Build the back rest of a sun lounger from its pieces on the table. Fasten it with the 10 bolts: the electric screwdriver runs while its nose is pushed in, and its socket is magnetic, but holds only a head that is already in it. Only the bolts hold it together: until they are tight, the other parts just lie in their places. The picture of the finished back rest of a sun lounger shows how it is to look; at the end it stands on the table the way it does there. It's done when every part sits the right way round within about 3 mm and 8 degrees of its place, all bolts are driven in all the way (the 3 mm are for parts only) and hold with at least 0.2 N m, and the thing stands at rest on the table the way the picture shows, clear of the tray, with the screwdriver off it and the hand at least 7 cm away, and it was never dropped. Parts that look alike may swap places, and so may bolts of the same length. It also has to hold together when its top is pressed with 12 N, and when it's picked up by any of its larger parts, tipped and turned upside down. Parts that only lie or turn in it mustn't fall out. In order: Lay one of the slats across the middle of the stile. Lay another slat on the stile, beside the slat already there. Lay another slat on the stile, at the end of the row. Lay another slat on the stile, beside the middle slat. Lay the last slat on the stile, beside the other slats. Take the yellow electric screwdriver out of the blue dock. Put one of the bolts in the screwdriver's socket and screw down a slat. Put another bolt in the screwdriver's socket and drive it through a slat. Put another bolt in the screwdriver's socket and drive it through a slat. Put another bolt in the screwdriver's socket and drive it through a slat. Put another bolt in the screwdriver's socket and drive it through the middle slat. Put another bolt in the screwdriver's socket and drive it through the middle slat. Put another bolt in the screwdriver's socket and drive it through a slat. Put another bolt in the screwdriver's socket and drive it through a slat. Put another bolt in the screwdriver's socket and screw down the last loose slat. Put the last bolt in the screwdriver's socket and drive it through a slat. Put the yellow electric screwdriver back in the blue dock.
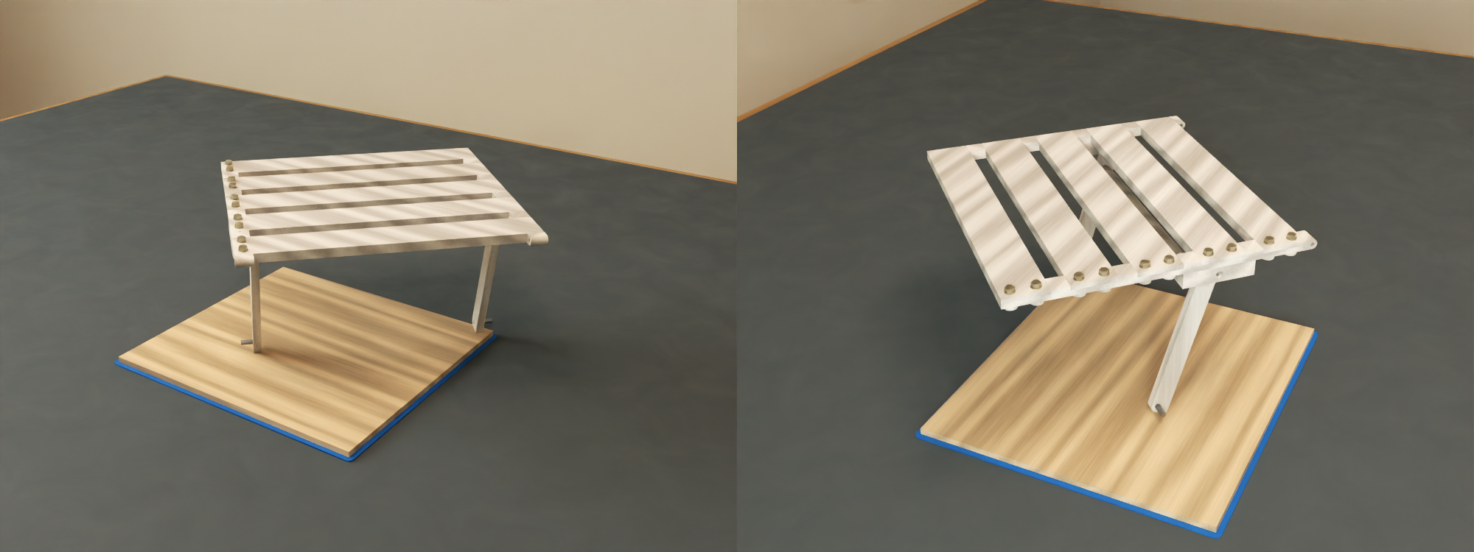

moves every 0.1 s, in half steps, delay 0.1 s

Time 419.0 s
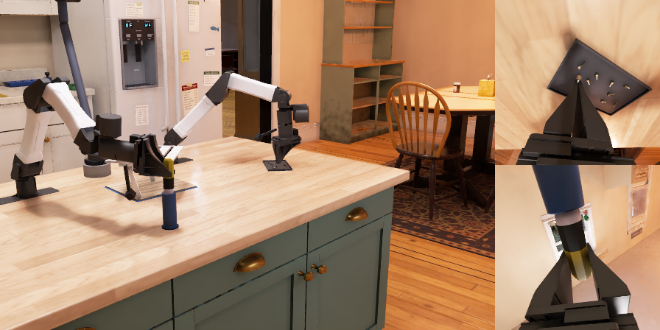C515 R450597606598508484516507599028 L528632761508599507462496593001

R507344505 L391458461478492528500
R508322506485498479500 L389462461476492530500
R507310511 L389468461476492532500
R500312518485496479500 L387474464476492532500
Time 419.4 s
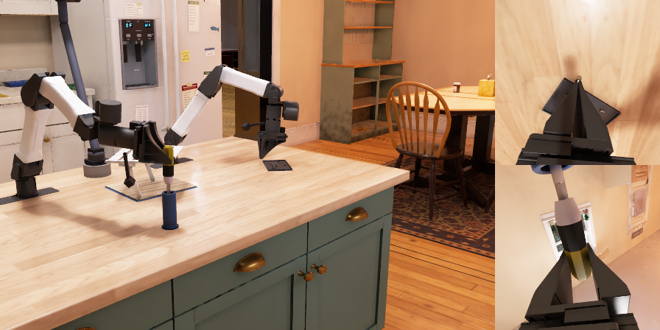C515 R451583607598509484515507599028 L507625754488599492458502591001

R494334538488492482500 L385478462476490532500
R492366563490488484500 L381478461476490532500
R492388592491482486500 L380476459476490532500
R495396614493476485500 L382474459476492532500
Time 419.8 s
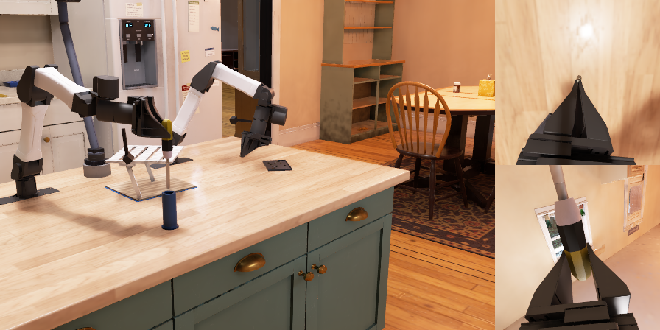C515 R450570612599508487512507599028 L491623749473594480453505588001

R490400627492474483500 L388474460476492532500
R485406633492474483500 L393476461476492532500
R484414631492474483500 L393478463476492532500
R488418628495474485500 L389478463476492532500
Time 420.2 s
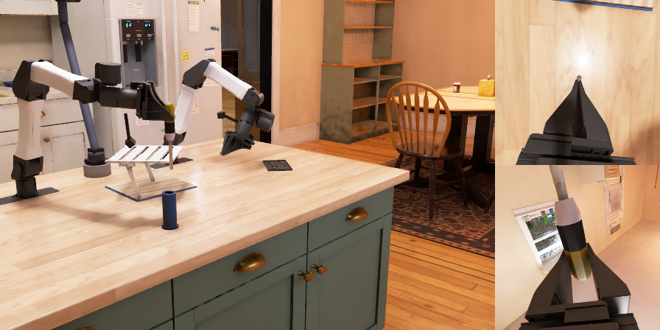C515 R449562632600506501498508600028 L473620742458584466447508585001

R488422628495474485500 L387476464476492532500
R488426630495474485500 L388476466477492534500
R484430631496476484500 L387476464477492534500
R481430625496476484500 L387478464477492534500
